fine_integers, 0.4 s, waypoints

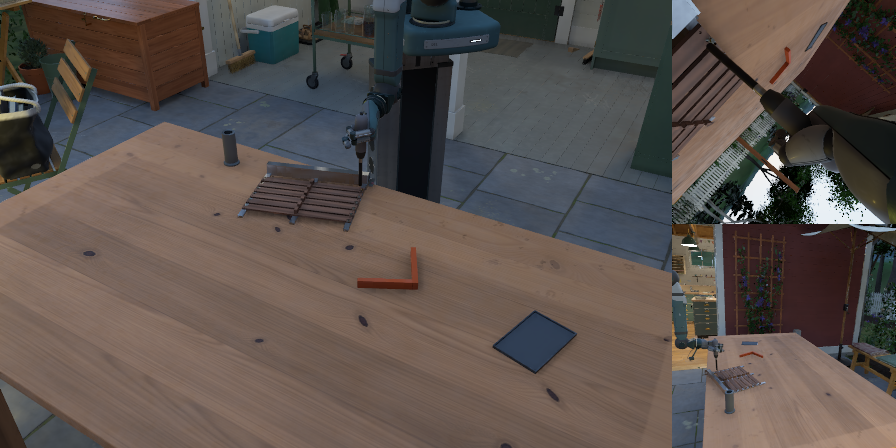R 466 -402 177, 20 -97 -11, 97 21 -9, 0, tips 35 63 103, 20 37 69, 5 35 70. Base. Camera 1869 -764 880, -81 20 -55, 25 97 -1
46575,-40188,17661,10773,14463,-10795,0,3496,6306,10279,1992,3653,6931,544,3456,7005,0,0,0

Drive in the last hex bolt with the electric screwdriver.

47520,-39930,16999,10681,14554,-10690,0,3410,6527,10147,2086,4750,5629,573,4354,5705,3,0,3
